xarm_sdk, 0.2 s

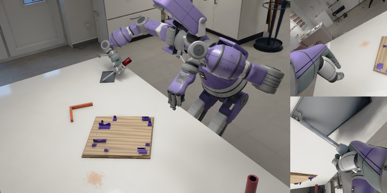R 312 -451 83, 23 97 -3, -46 8 -89, 0, tips 35 64 102, 20 41 64, 5 40 64, -10 38 59. L 471 331 319, 0 0 -100, -97 -25 0, 5, tips 15 -32 124, 15 -62 125, 7 -44 74, -10 -41 66. Base. Camera 1052 1083 983, -43 -72 -55, -84 54 -6
right.set_servo_cartesian([312.3, -450.7, 83.5, -91.9, 27.6, -14.3])
right.set_gripper_position(0)
right.move_thumb(34.9, 64.4, 102.1)
right.move_index(20.4, 40.7, 64.5)
right.move_middle(5.1, 40.0, 64.1)
right.move_ring(-9.9, 37.7, 58.5)
left.set_servo_cartesian([470.9, 330.6, 318.9, 180.0, 0.0, -75.3])
left.set_gripper_position(48)
left.move_thumb(15.0, -32.3, 124.2)
left.move_index(15.4, -61.6, 125.1)
left.move_middle(6.7, -43.8, 74.0)
left.move_ring(-9.8, -40.5, 66.2)
base.move(0.0, 0.0, 0.0)

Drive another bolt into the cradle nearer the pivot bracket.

right.set_servo_cartesian([316.5, -454.1, 89.6, -83.5, 27.3, -15.5])
right.move_thumb(34.5, 64.5, 102.0)
right.move_index(21.5, 47.6, 58.3)
right.move_middle(5.9, 47.0, 59.1)
right.move_ring(-10.3, 39.7, 56.4)
left.set_servo_cartesian([470.8, 330.6, 319.1, 180.0, 0.0, -75.3])
left.move_thumb(15.2, -31.6, 124.1)
left.move_middle(6.7, -43.7, 74.0)
left.move_ring(-9.8, -40.6, 65.7)
base.move(-0.1, 0.1, 0.0)
